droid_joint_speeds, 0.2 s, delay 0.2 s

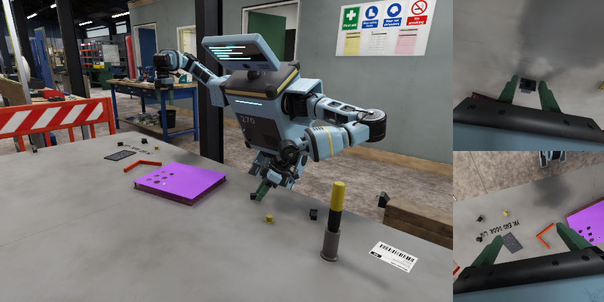R joints 21 120 26 113 122 -90 33, 404 -389 302, 0 0 -100, 0 100 0, 110. L joints 100 79 -90 124 77 -46 -4, 447 305 19, 31 -36 -88, 76 65 0, 43. Torso joints 353. Base. Camera 1207 896 523, -66 -67 -32, -71 70 0

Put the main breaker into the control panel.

[0.00, 0.00, 0.00, 0.00, 0.00, 0.00, 0.00, 0.00, 0.00, 0.00, 0.01, 0.00, 0.01, 0.00, 0.00, 1.00, 0.000, 0.000, 0.000, 0.00]
